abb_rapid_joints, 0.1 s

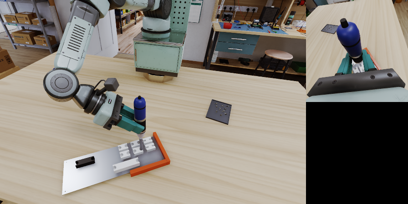R joints 16 74 17 58 34 78 51, 577 51 903, -21 79 -57, 97 26 0, 32. Camera 897 161 1247, -77 -16 -61, -23 97 3
MoveAbsJ [16.2,73.8,16.5,57.6,33.9,77.7,51.1], vmax, fine, tool0;
g_MoveTo 32.4;

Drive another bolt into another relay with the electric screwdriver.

MoveAbsJ [16.2,73.9,16.5,57.9,33.9,77.1,50.7], vmax, fine, tool0;
g_MoveTo 0.4;
